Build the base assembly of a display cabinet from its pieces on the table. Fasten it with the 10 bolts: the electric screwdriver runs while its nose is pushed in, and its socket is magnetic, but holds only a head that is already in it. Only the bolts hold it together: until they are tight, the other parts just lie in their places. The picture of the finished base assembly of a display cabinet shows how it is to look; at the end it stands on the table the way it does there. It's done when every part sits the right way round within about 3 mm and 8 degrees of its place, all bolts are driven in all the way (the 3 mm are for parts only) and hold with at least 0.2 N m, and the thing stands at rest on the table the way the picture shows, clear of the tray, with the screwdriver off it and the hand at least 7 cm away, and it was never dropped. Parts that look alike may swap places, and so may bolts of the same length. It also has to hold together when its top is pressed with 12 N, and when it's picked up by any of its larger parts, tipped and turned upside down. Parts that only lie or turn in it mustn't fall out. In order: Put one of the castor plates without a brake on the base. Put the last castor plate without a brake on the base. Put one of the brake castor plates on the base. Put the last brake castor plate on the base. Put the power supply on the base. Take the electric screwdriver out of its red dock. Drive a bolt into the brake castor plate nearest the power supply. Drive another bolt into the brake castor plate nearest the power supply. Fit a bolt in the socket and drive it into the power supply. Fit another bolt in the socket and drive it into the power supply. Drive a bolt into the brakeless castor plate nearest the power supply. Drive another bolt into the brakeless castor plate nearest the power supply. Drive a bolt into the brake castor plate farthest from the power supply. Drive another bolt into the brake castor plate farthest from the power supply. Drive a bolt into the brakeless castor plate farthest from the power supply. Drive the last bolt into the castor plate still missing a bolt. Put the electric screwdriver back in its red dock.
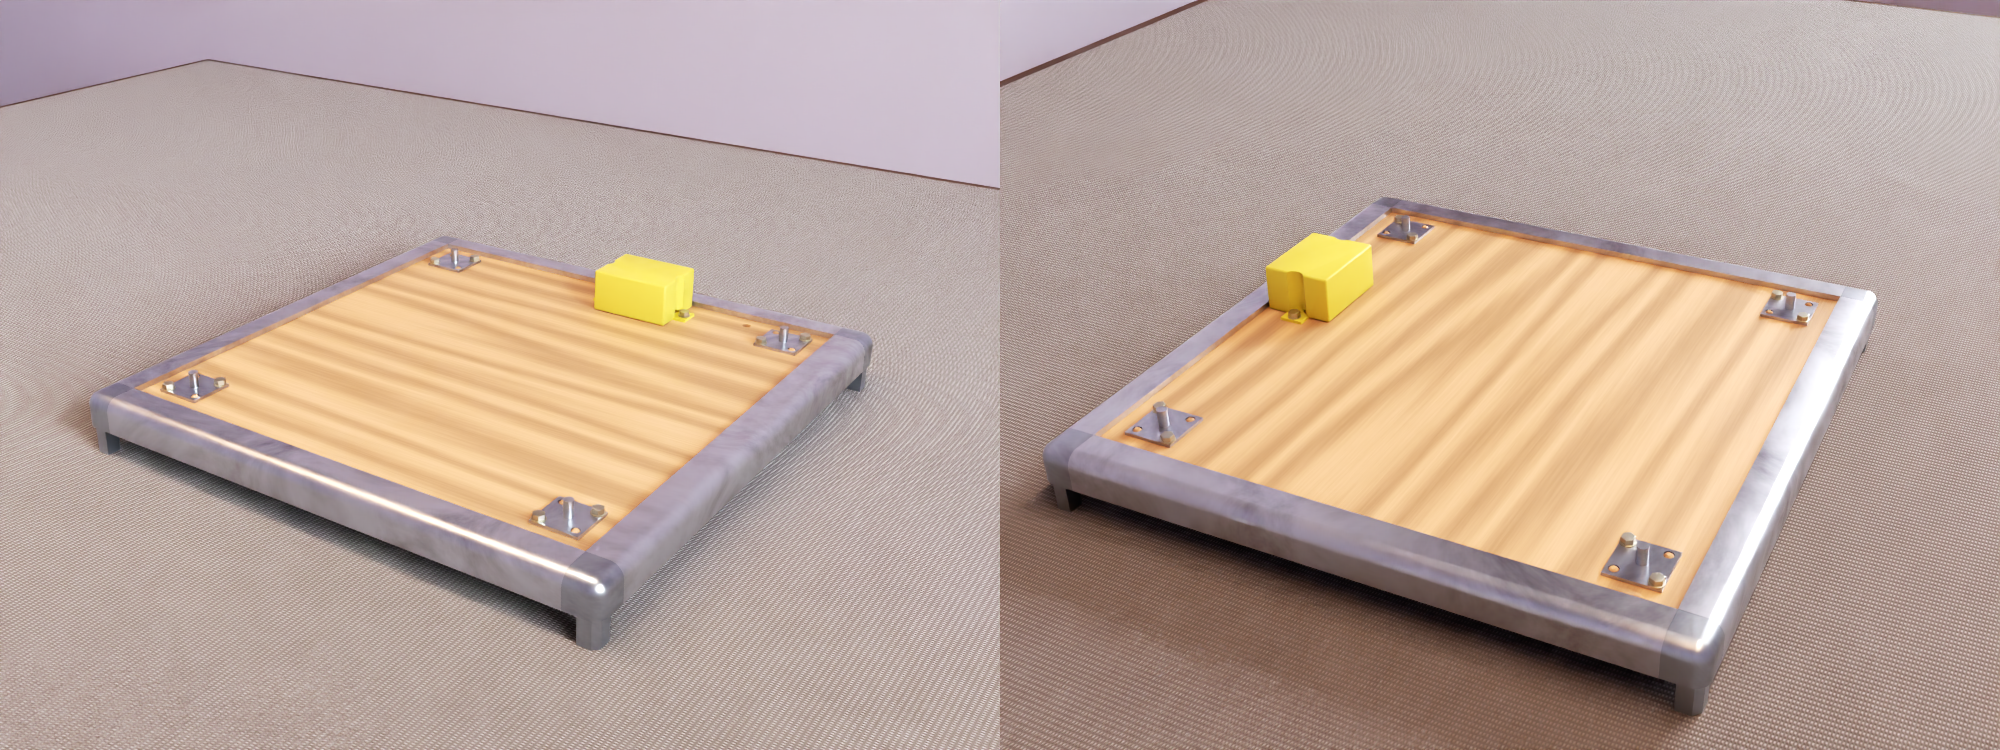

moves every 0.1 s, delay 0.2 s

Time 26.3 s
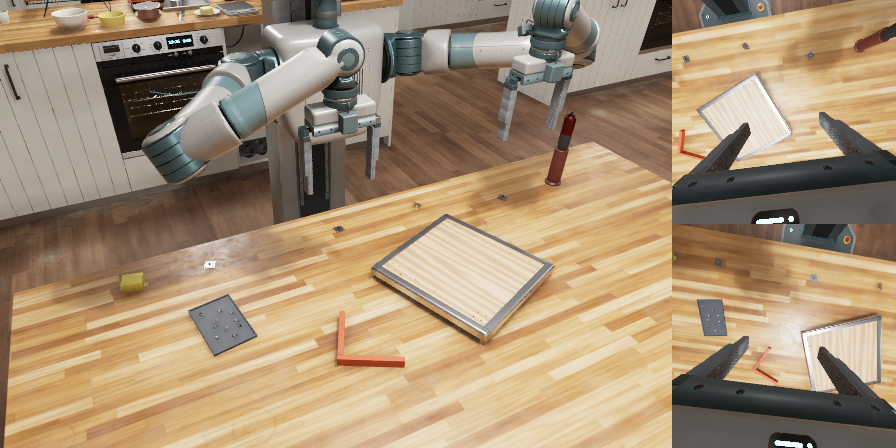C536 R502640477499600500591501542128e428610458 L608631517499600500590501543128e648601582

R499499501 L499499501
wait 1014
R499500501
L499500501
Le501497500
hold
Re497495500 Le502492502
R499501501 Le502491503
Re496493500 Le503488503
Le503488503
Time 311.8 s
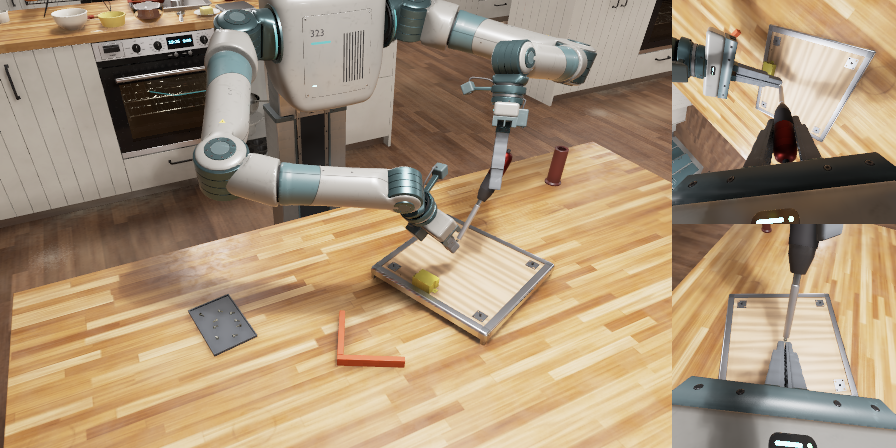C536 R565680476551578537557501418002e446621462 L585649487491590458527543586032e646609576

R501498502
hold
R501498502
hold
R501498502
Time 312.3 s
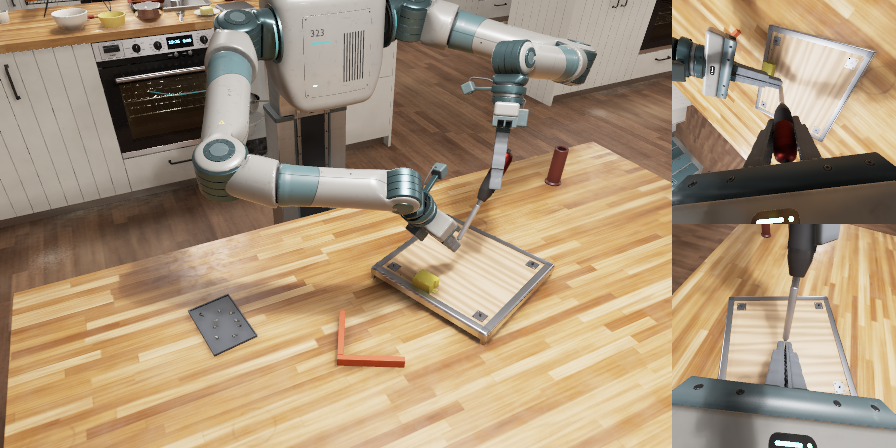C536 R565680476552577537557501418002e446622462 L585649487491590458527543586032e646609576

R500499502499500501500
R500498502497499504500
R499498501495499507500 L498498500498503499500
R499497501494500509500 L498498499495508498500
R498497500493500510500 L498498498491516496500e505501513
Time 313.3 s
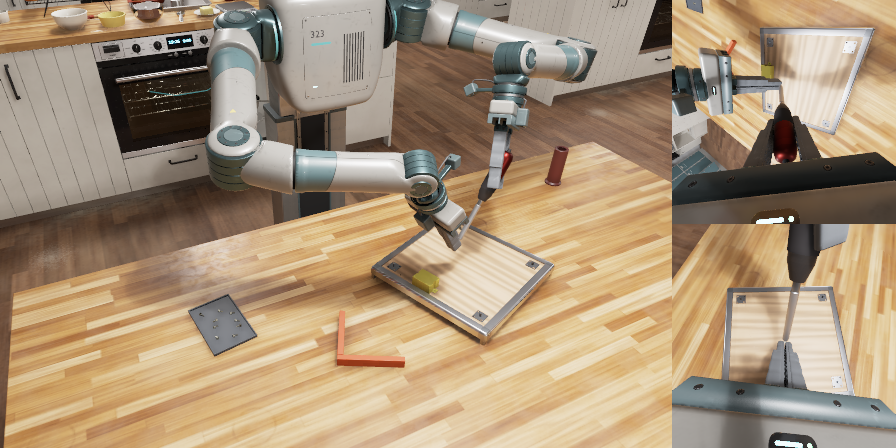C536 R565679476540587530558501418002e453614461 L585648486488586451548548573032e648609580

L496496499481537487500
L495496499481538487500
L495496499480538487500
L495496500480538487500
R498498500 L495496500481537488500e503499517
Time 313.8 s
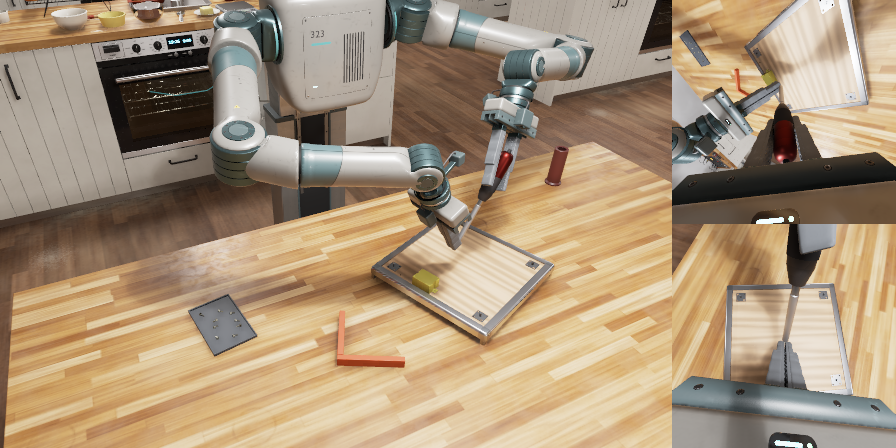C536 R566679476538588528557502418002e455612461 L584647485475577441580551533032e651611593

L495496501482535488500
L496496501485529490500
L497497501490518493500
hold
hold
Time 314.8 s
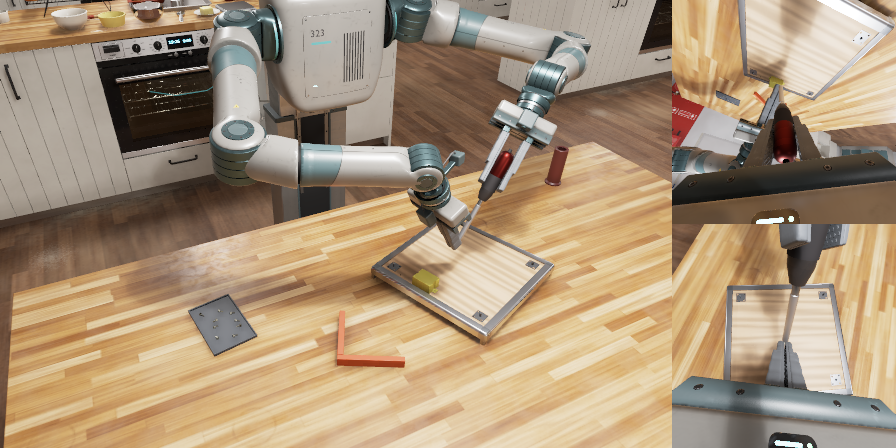C536 R565679476538588528557501418002e455612461 L582646485452565441588533465032e652611600

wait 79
R499500501500500500514
R499500501500500500507
hold
hold
hold
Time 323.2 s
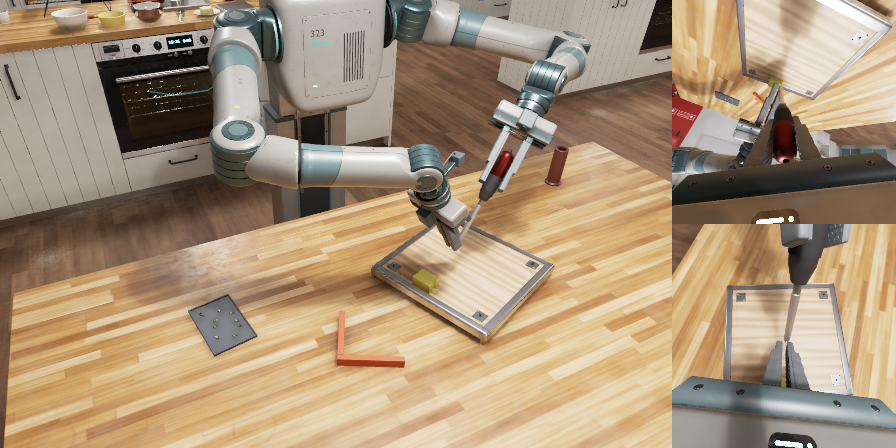C536 R565679476538588528557502418008e455612461 L582646485452565441588532465032e652611600

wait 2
R494502498
R488506495
R477508489
R465506484 L497499500
R451504480501504503500 L489501499504497499500
R440504478503508507500e455493497 L478503498508492498500
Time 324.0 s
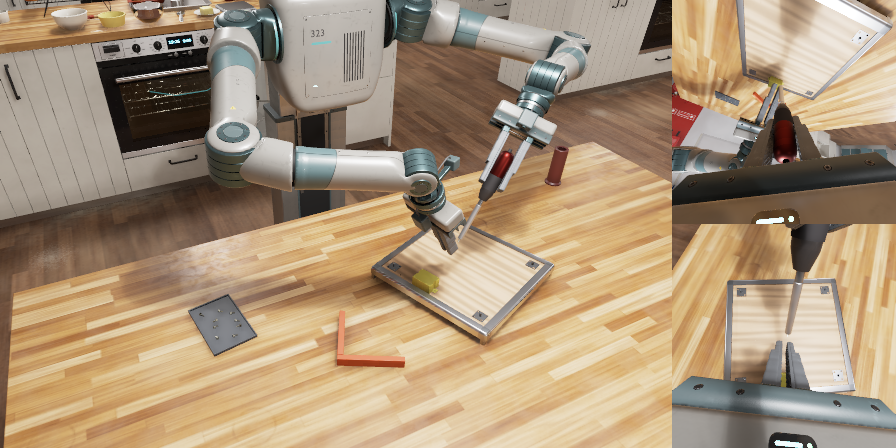C536 R562681474538588528557502418008e453613460 L582646485452565441588532465032e652611600

R434505478505513511500 L464505496513486495500
R432505479506516514500 L453507494517480493500
R430506480506519515500 L445508492519475492500
R429506480506520517500 L441507491519471491500
R428507480505521517500 L439506491518468490500
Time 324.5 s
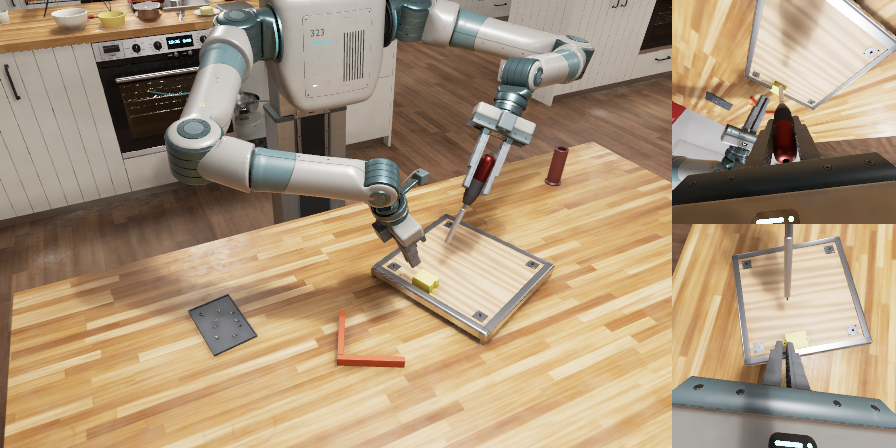C536 R539683466532591528545511411008e436611459 L572649483464575445593532483032e650610589

R428508480505521517500 L438506492517467489500
R428508481504522517500e465489504 L437506492516467488500
R428507480504522518500 L436506493514467488500e408479400
R428506479503522518500 L440506494512469488500e410467416
R429506478502522518500 L449506496509473489500e419458435
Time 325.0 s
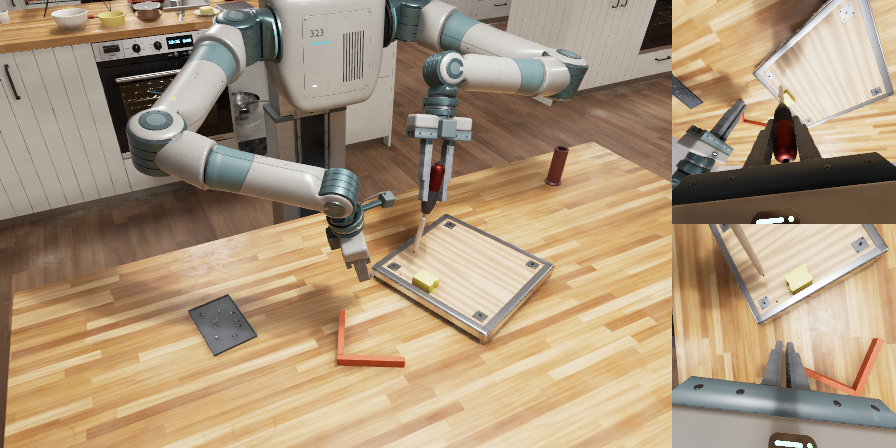C536 R512686458519595527514524404008e419607461 L549653479497590457594517529032e629607547

R428507478501522517500 L464509498506481492500e440466458
R429507479500523517500 L479514500503488495500
R430507479499523517500 L491515501
R431506479499523517500e476492509 L497513501
R430507479498522517500 L500508501
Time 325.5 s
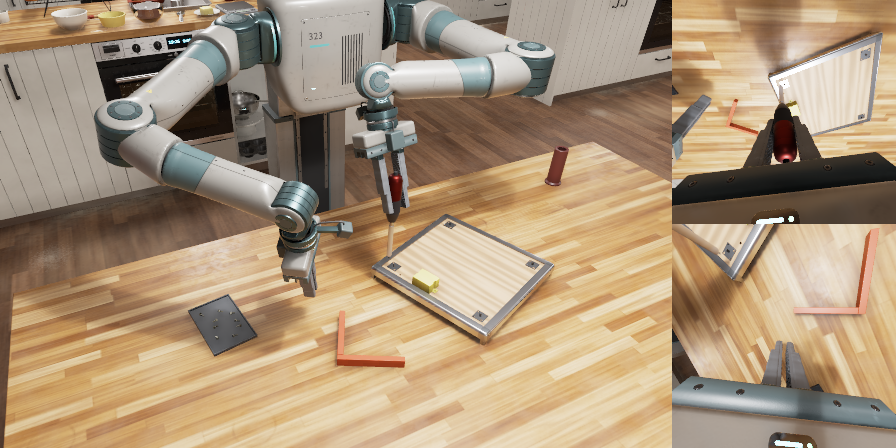C536 R484689449505597525479526406008e406603464 L532657478520593470582501557032e600595522

R429506479498522517500 L500505501
R428507480497522517500 L500503502
R428507479496522517500 L500502502
R433506480495521516500 L500501501
R440507482495519514500 L501501501
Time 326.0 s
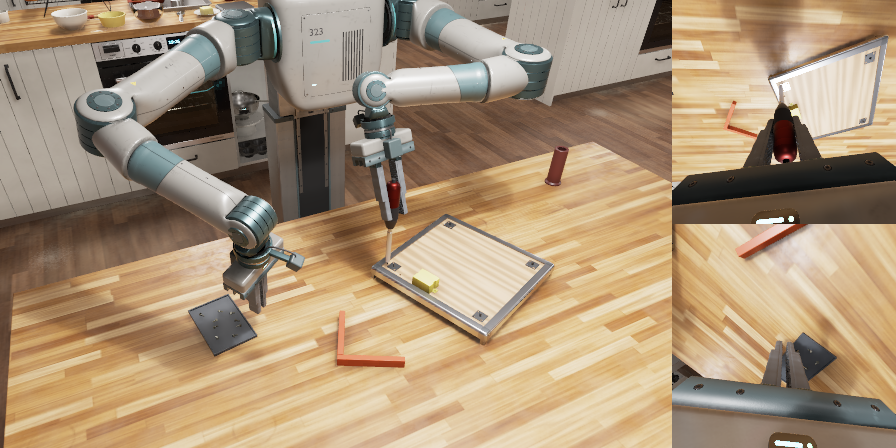C536 R456692440491597524447516417008e395601468 L532661477520593470582501558032e599596522

R454509487496515511500
R469512492497510508500 L500500502
R483514496498506505500 L500499502
R491516499
R496513501
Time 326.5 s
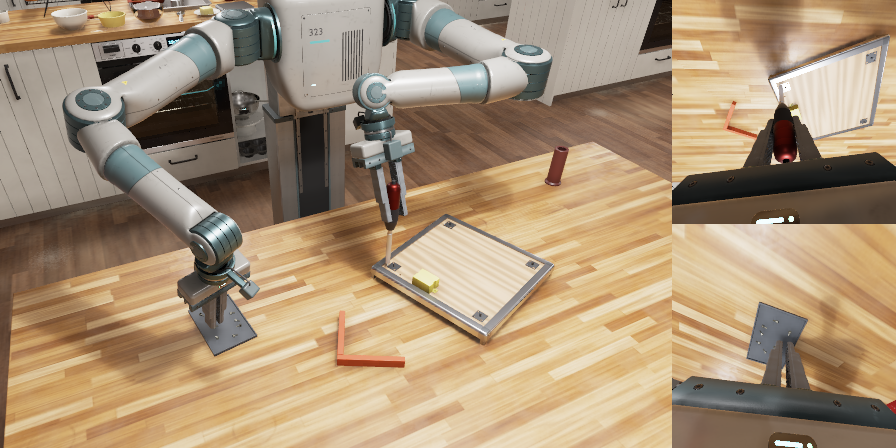C536 R436696434481596522429502430008e389601471 L532661477520593470582501558032e599596522

hold
R500503502
hold
hold
hold
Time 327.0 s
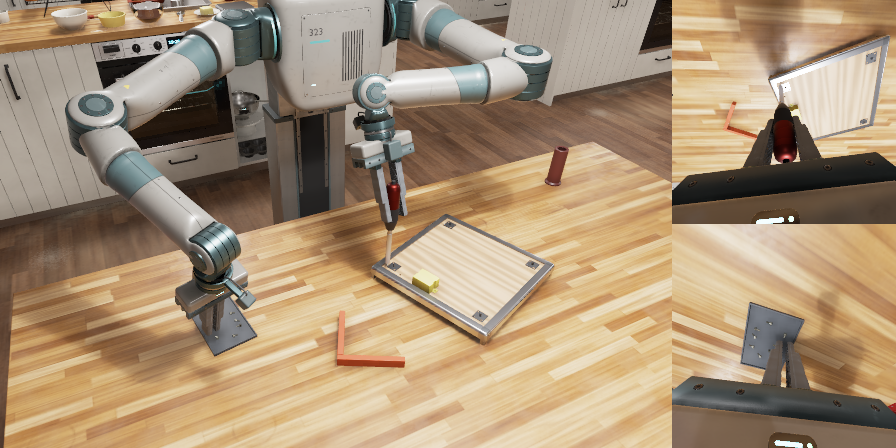C536 R435701434480595522427500431008e389603471 L532661477520593470582501558032e599597522

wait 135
R501500501 L501499501
R501503500500499500500 L502499501
R502505500 L503499501
R502506500499499500500e507501496 L503500501
R502504500 L503500501
R502502501 L501501501
R501501501 L501501501
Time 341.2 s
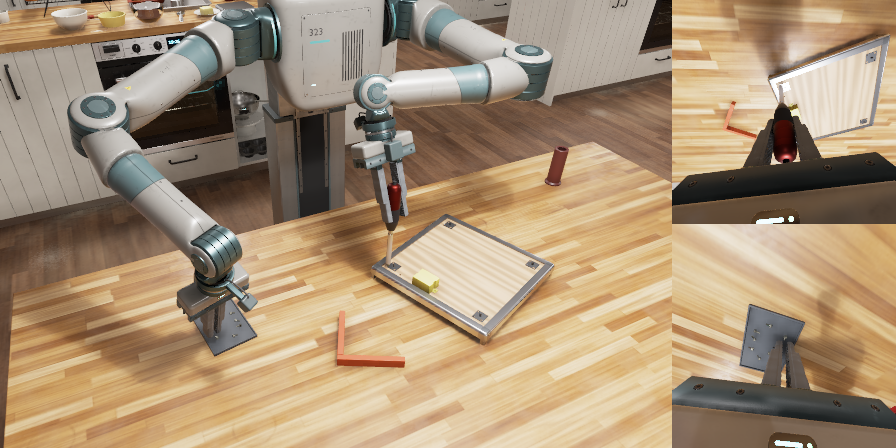C536 R435702433480595522428501431008e390604470 L532662477520593470582501558032e599597522

R501501502 L501502502
R501502501 L501502502
hold
R501501501
hold
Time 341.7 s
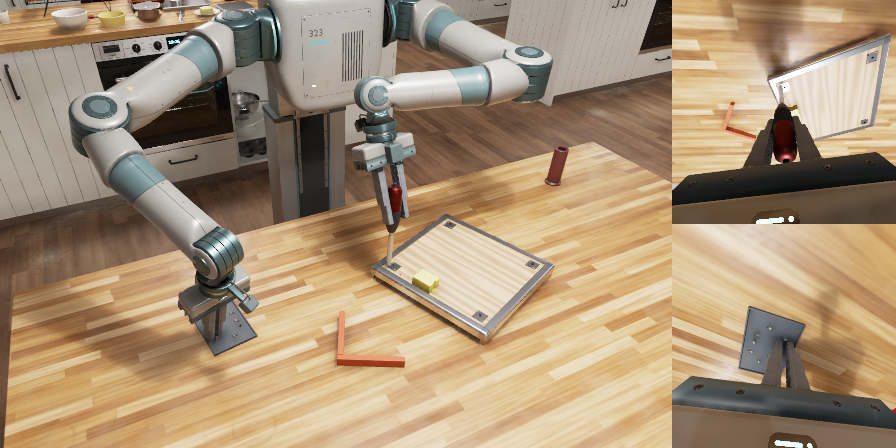C536 R436704433480596521428500431008e391603470 L533663477520593470582501558032e600598522

R500500502
R500500502500500500503
R500500502500500500503
R500500502500500500496
hold
hold
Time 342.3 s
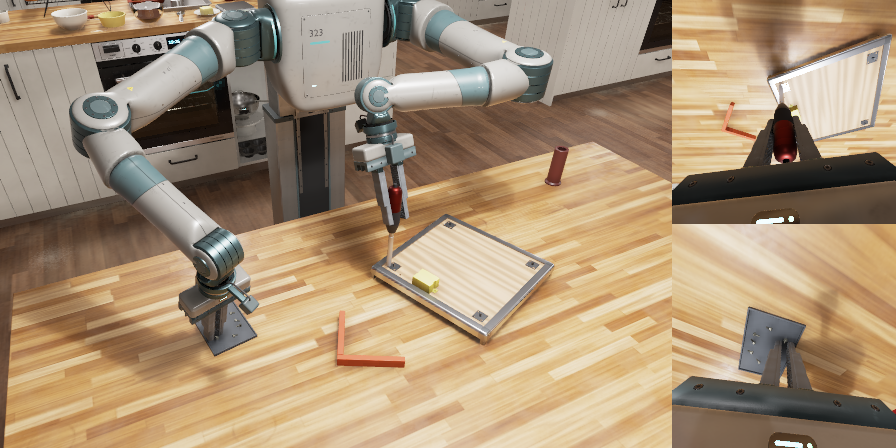C536 R436704433480596521428500431010e391603470 L533663477520593470582501558032e600598522

hold
R500500501500500501497
hold
hold
R500500501500500500500
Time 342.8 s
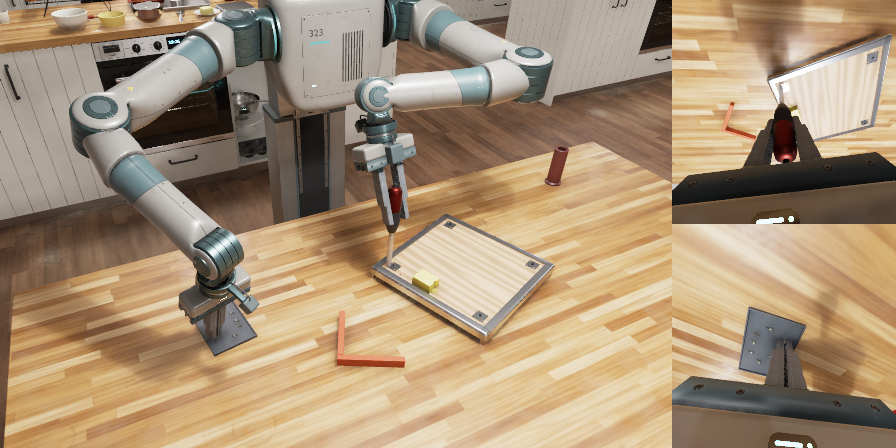C536 R436704433480596521428500431002e391604470 L533663477520593470582501558032e600598522

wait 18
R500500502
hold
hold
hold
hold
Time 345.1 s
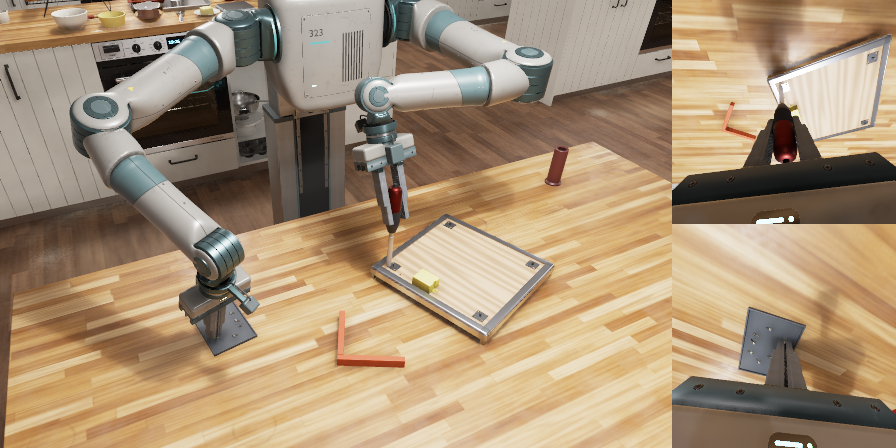C536 R436704433480596521428500431002e391604470 L533663477520593470582501558032e600598522

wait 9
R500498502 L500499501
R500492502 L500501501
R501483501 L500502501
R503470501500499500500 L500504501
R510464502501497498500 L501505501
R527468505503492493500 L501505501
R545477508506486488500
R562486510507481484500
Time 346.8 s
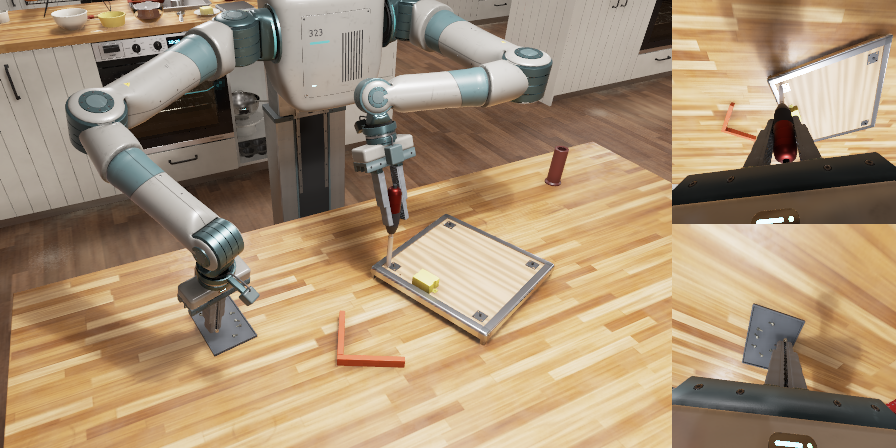C536 R437697433480596521429500430003e390601470 L533664477520593470582501558032e599598522

R571492512507479482500 L501503501
R576496513506478480500e530508487
R577496513505477479500 L501503502
R578495512504477479500
R578494512503477478500 L501503501
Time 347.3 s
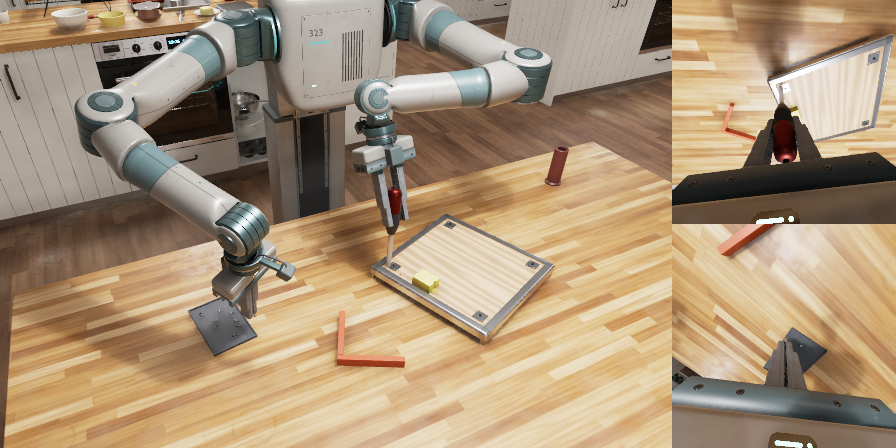C536 R458692437493596526448518416002e397601467 L533664477520594471582501558032e599599522

R578494512502478478500 L501503501
R578494512501478477500
R578494512499478477500
R578494513498478477500e537515494
R579494513497478477500 L501503501
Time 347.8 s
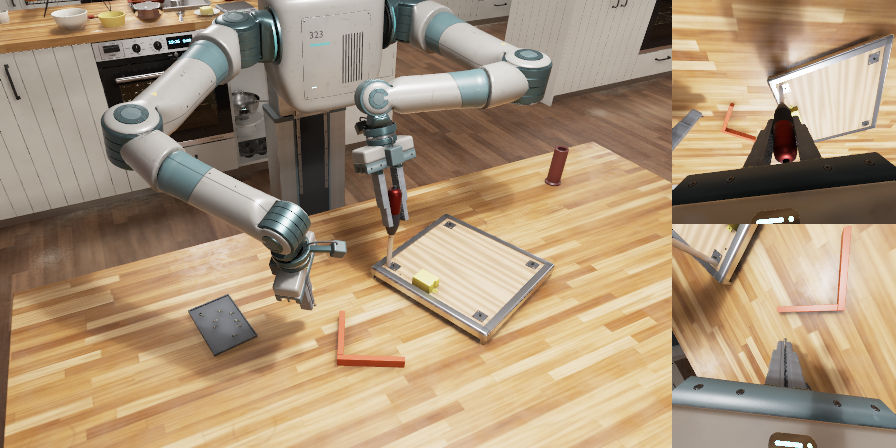C536 R488690441512594531484532407002e409606463 L533664477520594471582501558032e599599522

R579494512496479477500
R579495512496479476500 L501504501
R579496512495480476500
R578495512494480476500
R576495513492481477500
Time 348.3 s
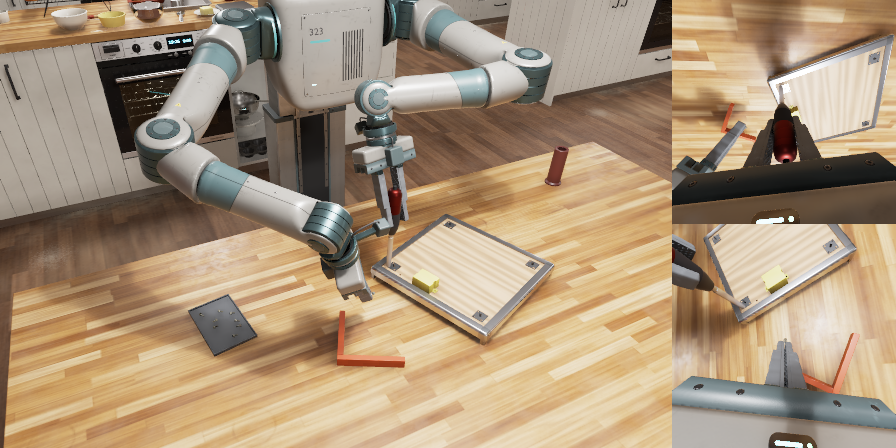C536 R518688445530589534521529407002e424612461 L533665477520593470582501558032e599599522

R574495513491482477500 L501503501
R568499513492484479500
R555504512493488483500
R542510511495492489500 L501503502
R532516509
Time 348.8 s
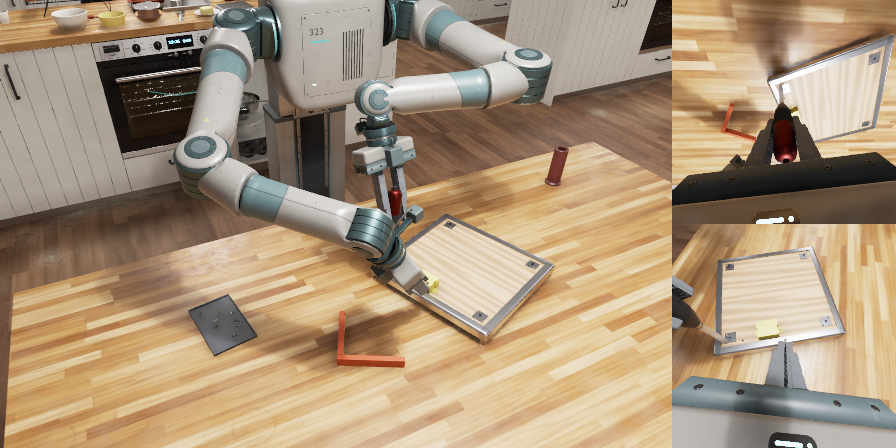C536 R548687450547580537551509415002e440621462 L533665477520594471582501558032e599599522

R524519508
R516517507 L500503501500500499500
R509514505
R504510503
R502507501
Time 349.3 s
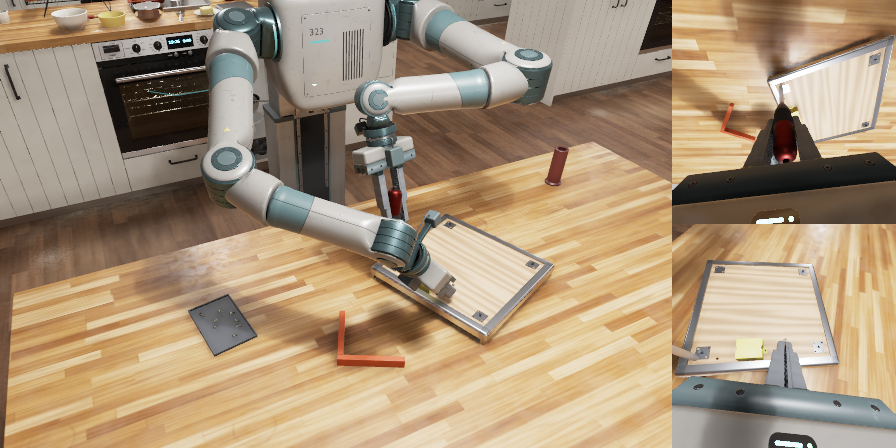C536 R561693453552577537558501418002e450627464 L533665477520593470581501559032e599599522

R501506501 L501503501
R501505501 L501502501
L501500501
L501498501
R500502501500500500500
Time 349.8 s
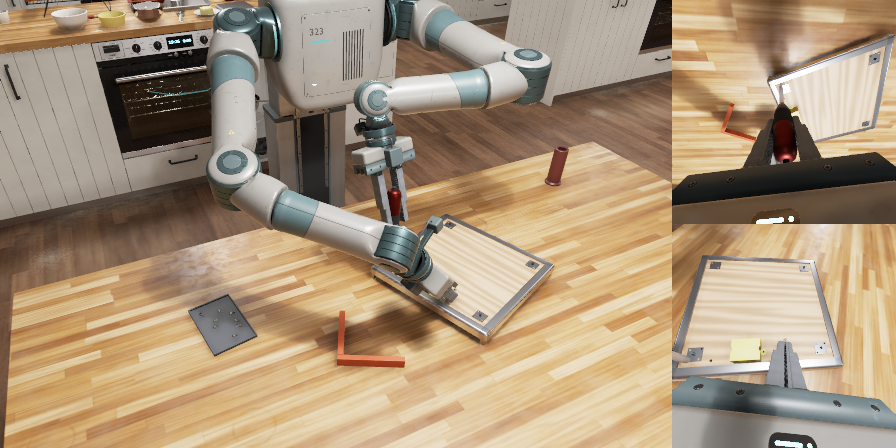C536 R562696453552577537558500418002e451629465 L533665477520593470582501558032e599599522

hold
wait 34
L501498501
L500493501
L500484501
L501474501
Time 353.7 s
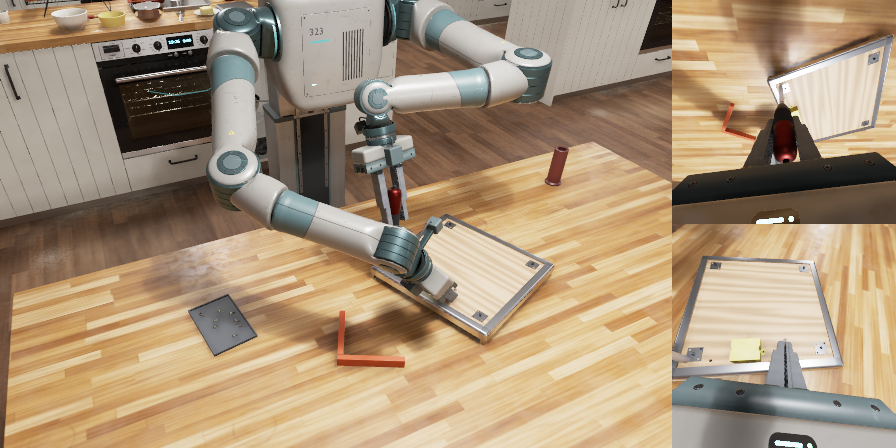C536 R562696453552577537558500418002e451629465 L533664477520593470582501558032e599598522

L507466502499498501500
L516464502498495504500
R500498502 L531468502495490509500
R500492502e500494496 L545476504494485513500e553504536
R498482501 L555483505492481517500
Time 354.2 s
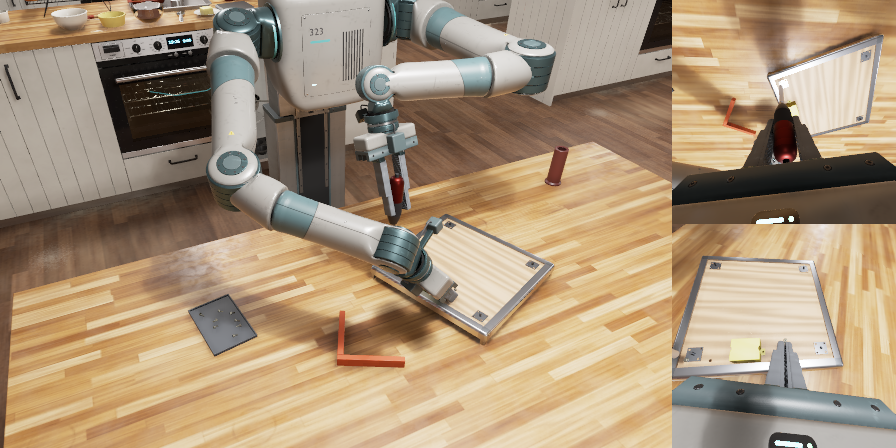C536 R562696453552577537558500418002e451629465 L534656477520593470581502559032e601593523

R495470500 L560487505492479518500
R487466508497500504500 L562487505493478519500
R478470523494500509500 L561488506493478519500
R475479534492500512500 L561488506494479519500
R478486536492500512500 L560489506495480519500
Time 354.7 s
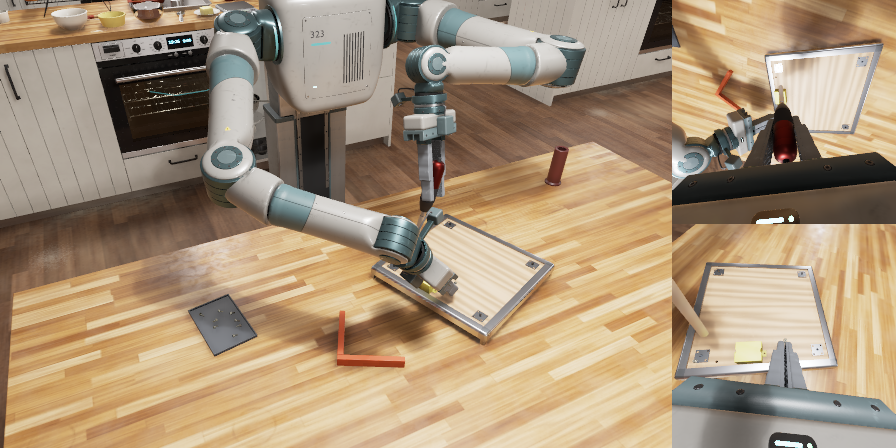C536 R561689453552578536557500418002e448624463 L554649478508593465562523575032e623596539

R487491531494499510500 L552491504496482517500
R496494524496499507500 L540496502497486513500
R503494517 L523502500498491508500
R507493513499500502500 L509507498499495505500
R507494509 L501507498
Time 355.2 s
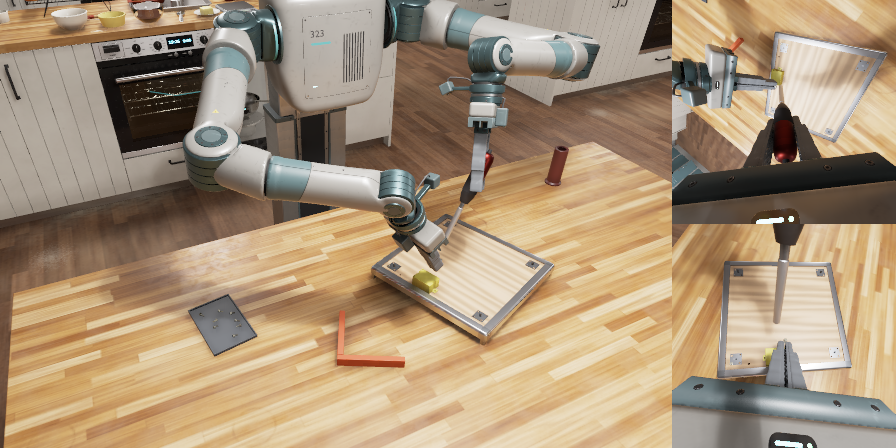C536 R554684465540587528557500418002e443614460 L575646480495591459533540585032e640601562

R505496506
hold
hold
hold
hold
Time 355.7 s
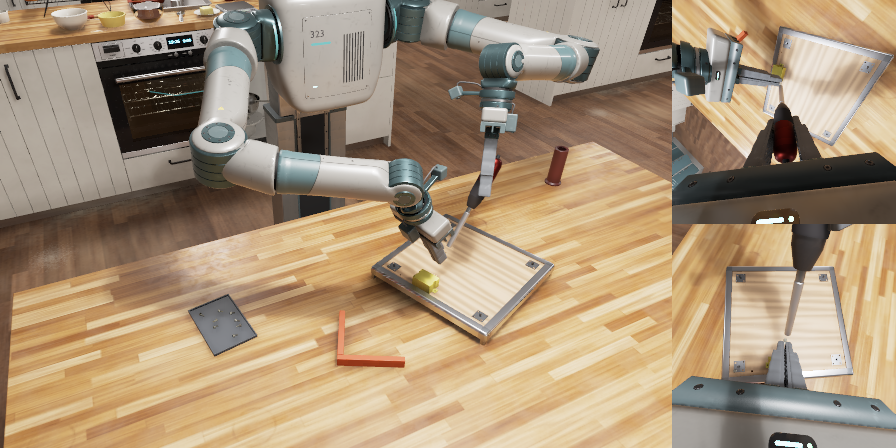C536 R557682468539588528557500418002e446612460 L578648479493591458528542586032e642604565

R499499501
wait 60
R500498501501500497500
R501497502504500494500
R502496502506500491500
R503496502508500490500
R503495502508500489500
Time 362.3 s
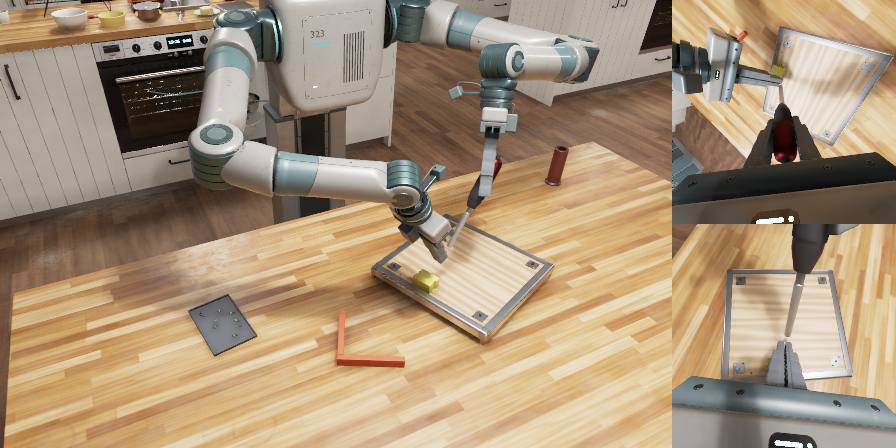C536 R557682469541586529558500418002e445613460 L578648479493591458528542586032e642604565

R503495502507500489500
R502494502505500492500
hold
R501495501
hold
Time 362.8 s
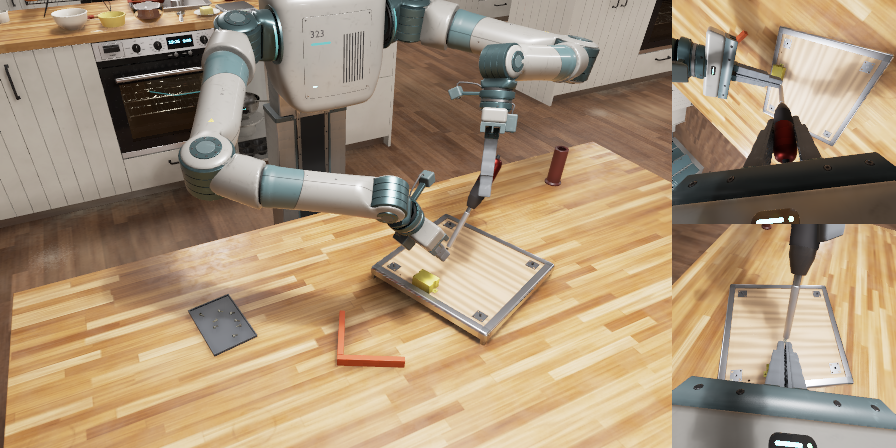C536 R558680469552577537558500418002e440620461 L578648479493591458528542586032e642604565

R501497502
hold
hold
R500498502
R501499502
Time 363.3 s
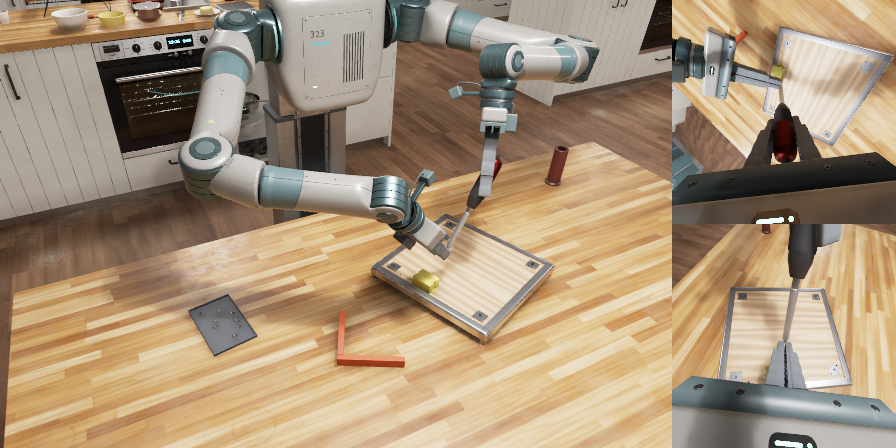C536 R559679469552576537558500418002e440620461 L578648479493590458528542586032e642604565

hold
R501498502498500502500
R500498502496500505500
R499497501494500508500 L498498500497505499500
R498497501493500510500 L498498500494511497500
R498497501493500510500 L498498499490519495500
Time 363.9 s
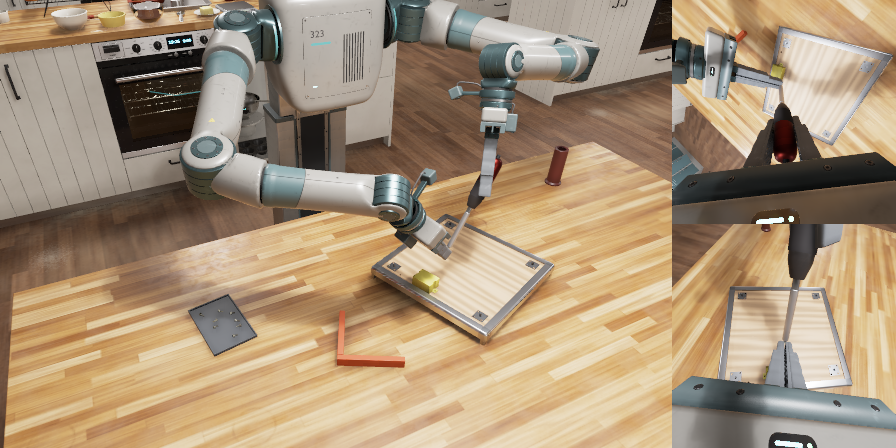C536 R559679469551578536558500418002e441619461 L578648479493591458528542587032e642603565

R498496501493500510500 L498497499487527492500
R498496500495500507500 L497496498484533490500
L496496498482536488500
R499497500499500502500 L496496499482538488500
L496496499482538487500e511503530
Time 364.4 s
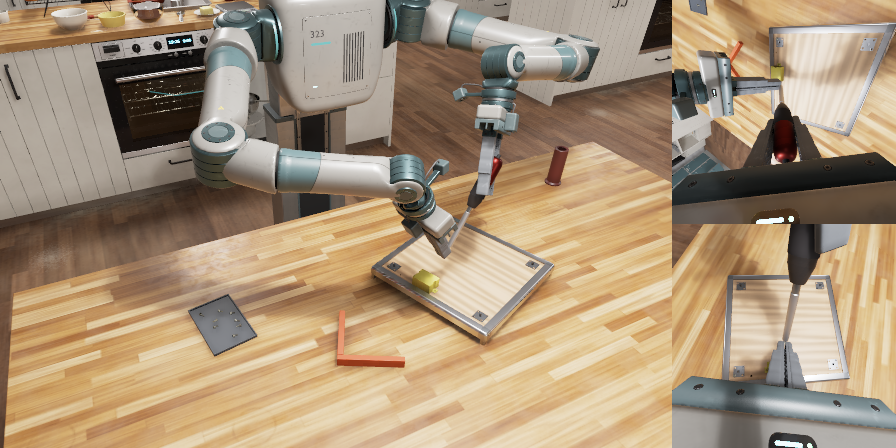C536 R559679469540587529557500418002e447612460 L578647479489586450551548571032e644605571

L495496500482539487500
L495497501482539487500
L495497501482539487500
L495497501482538487500
L495497501483537488500
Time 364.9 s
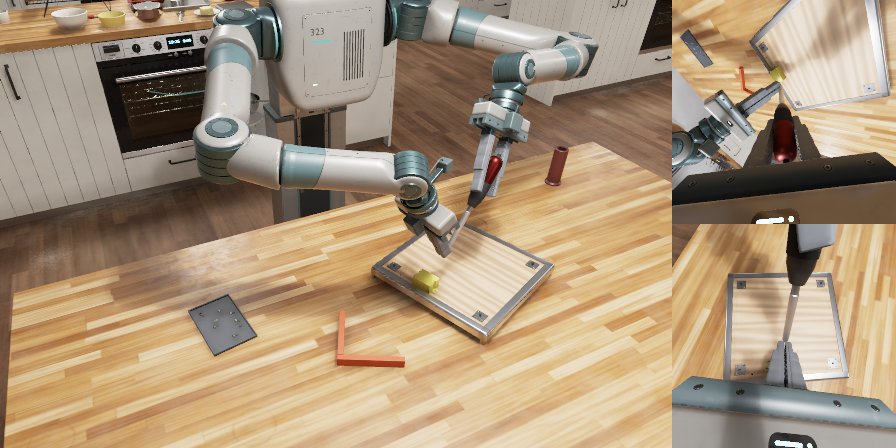C536 R559678469538588528558501418002e448610460 L577646478473575439584549522032e649606583

L495498502484534489500
L496498502488525491500
hold
hold
hold
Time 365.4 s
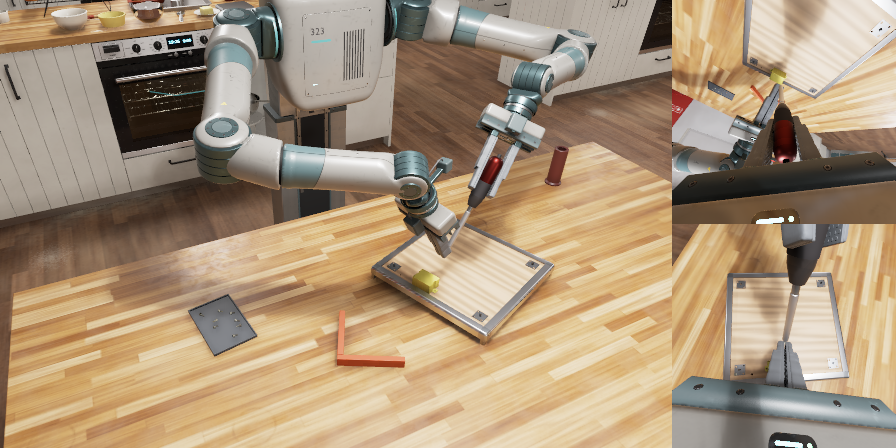C536 R559679469538588528557501418002e448610460 L575646477455566440589534471032e651607590

hold
L499499501501501500500
hold
hold
hold
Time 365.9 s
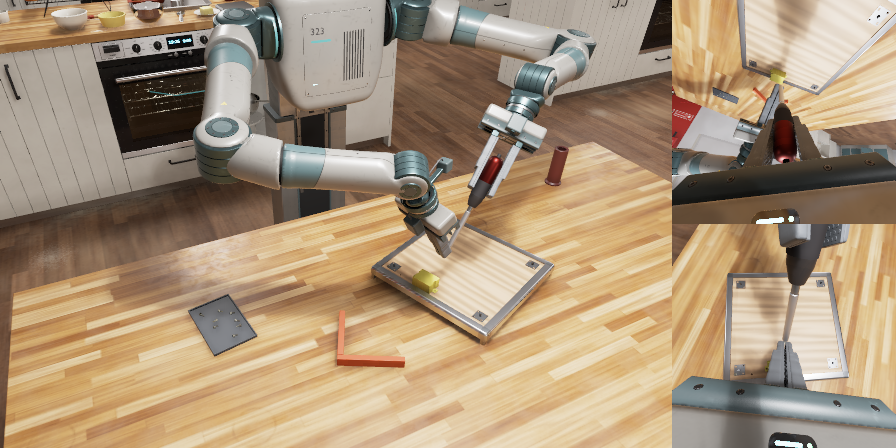C536 R559678469538588528557501418002e448610460 L575645478453565441588532465032e651607590

hold
hold
hold
hold
L498499501
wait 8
R499499500
R498501499
R497504499
R495508499
R495510500499500500500
hold
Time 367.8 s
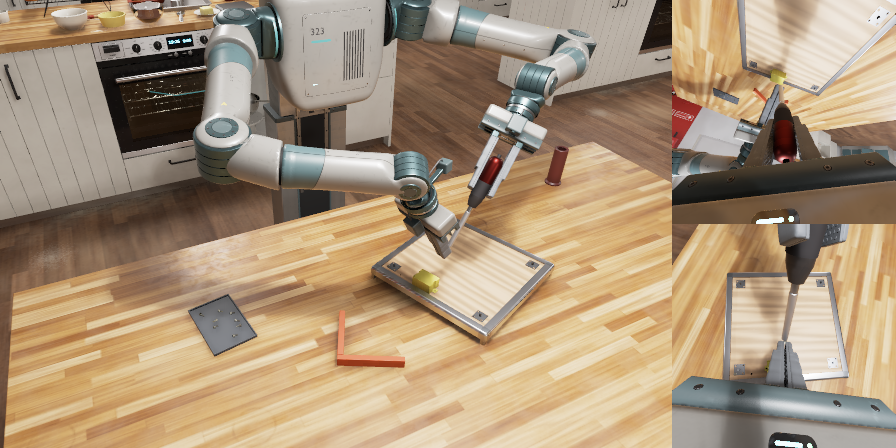C536 R558679469539588528557501418002e448610460 L575646478453566441588532465032e651607590

hold
R498501501
hold
hold
hold
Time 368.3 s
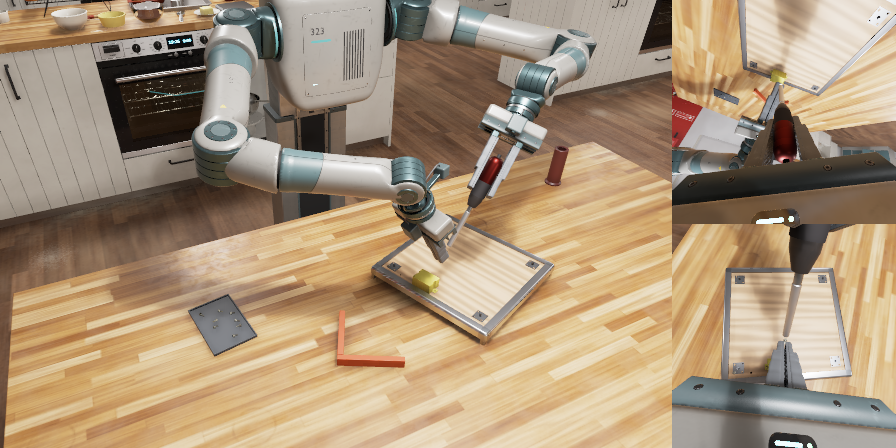C536 R557682469538588527557500418002e447612460 L575646478453566441588532465032e651607590

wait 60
R500499501501500499500
R500497502504500495500
R501496502506500492500
R501495503508500490500
R501494502508500489500
R501494503508501489500
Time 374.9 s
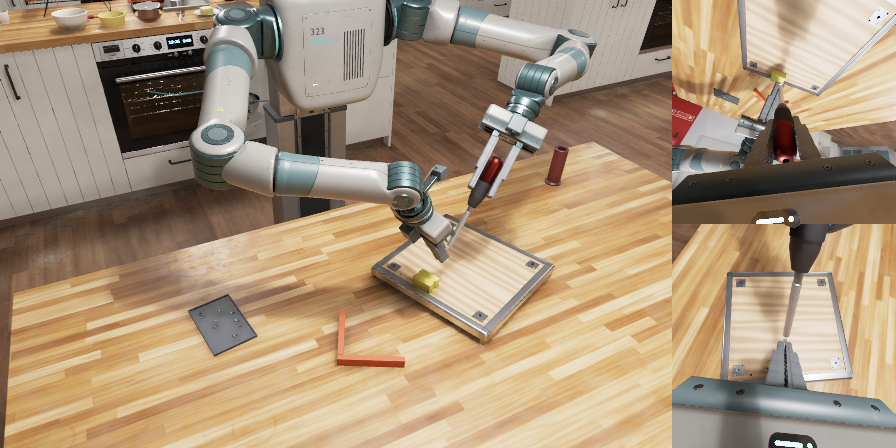C536 R558681469542585531557501418002e446614460 L575646478453566441588532465032e651607590

R501494502506501491500
R501495503
R501495502502500497500
hold
R500498502
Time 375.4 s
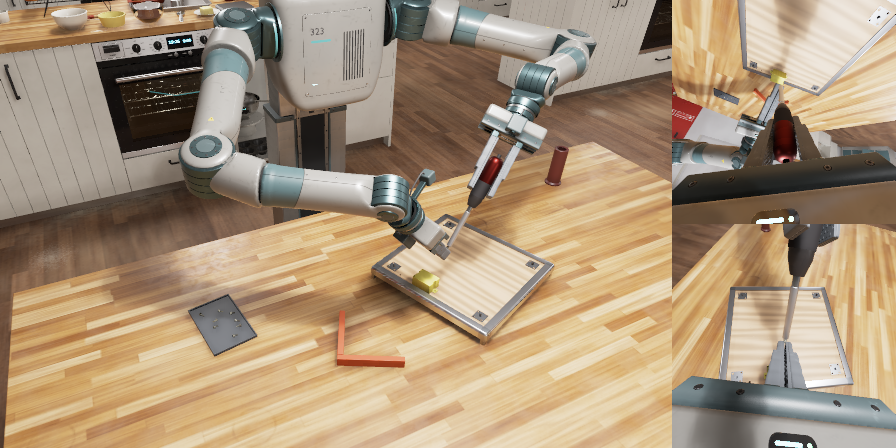C536 R559679469552577537557501418002e440619462 L575646478453566441588532465032e651607590

R500498502
hold
R501498502
hold
R501499502
R501499502499500501500
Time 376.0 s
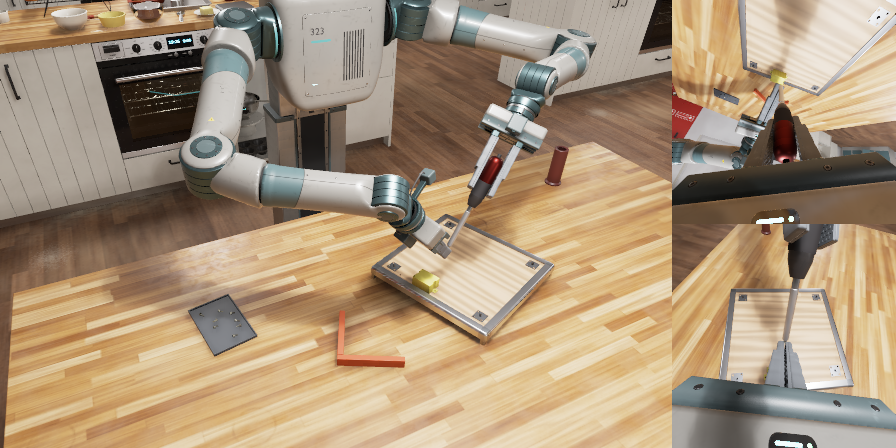C536 R559679470552577538557501418002e440620462 L575645478453566442588532465032e651607590

R500498502497500504500
R499497501495500507500 L498498500501497501500
R499496501493500509500 L499498500503491503500
R498496500493500510500 L500499500507483506500
R497496500493500510500 L501500500511475509500
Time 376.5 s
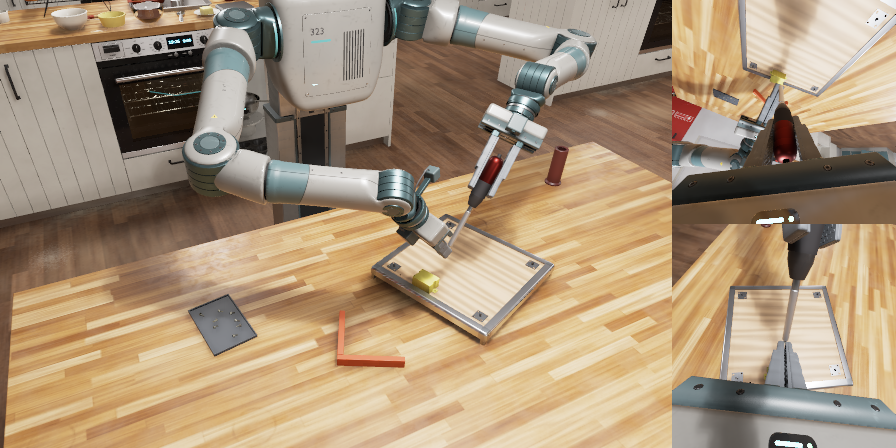C536 R559679470548580535557501418002e442618461 L575645478454567442589532466032e651607590

R497496500494500509500 L501500499514469511500
L502501500516464512500
R498497500 L502501500517462512500
L502501501518461513500
L502501501518461513500
